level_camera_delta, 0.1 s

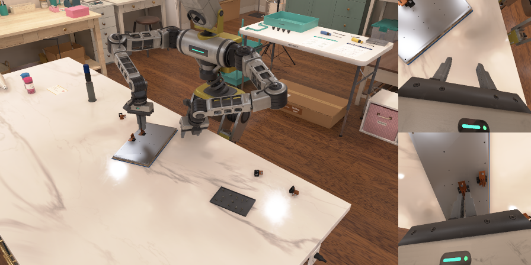R -263 833 1335, 1 100 -5, -96 2 29, 6. L -40 809 1237, -19 86 48, 95 5 30, 58. Base. Camera 1683, 0 54 84, 100 0 0

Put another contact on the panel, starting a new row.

R497522498505505501497 L549509473490506497500 B500500500
